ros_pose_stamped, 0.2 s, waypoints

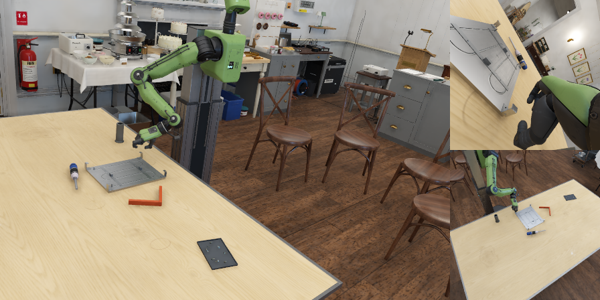R 100 -502 812, -43 -20 -88, 1 -98 22, 25, tips 17 19 106, 16 74 108, 6 44 74, -10 40 66. Base. Camera 1674 -1415 1657, -67 63 -40, 63 76 15
pose: {position: {x: 0.1002, y: -0.5015, z: 0.8118}, orientation: {x: 0.969, y: -0.022, z: -0.220, w: 0.109}}
gripper: {position: 0.0248}
thumb: {thumb_x: 0.0166, thumb_y: 0.0193, thumb_z: 0.1064}
index: {index_x: 0.0165, index_y: 0.0744, index_z: 0.1079}
middle: {middle_x: 0.0058, middle_y: 0.0437, middle_z: 0.0741}
ring: {ring_x: -0.0099, ring_y: 0.0404, ring_z: 0.0657}
base: {forward: 0.0000, left: 0.0000, turn_left: 0.000}

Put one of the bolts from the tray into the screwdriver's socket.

pose: {position: {x: 0.1002, y: -0.5015, z: 0.8158}, orientation: {x: 0.969, y: -0.021, z: -0.220, w: 0.110}}
gripper: {position: 0.0229}
thumb: {thumb_x: 0.0170, thumb_y: 0.0222, thumb_z: 0.1064}
index: {index_x: 0.0170, index_y: 0.0709, index_z: 0.1079}
middle: {middle_x: 0.0058, middle_y: 0.0437, middle_z: 0.0742}
ring: {ring_x: -0.0099, ring_y: 0.0404, ring_z: 0.0658}
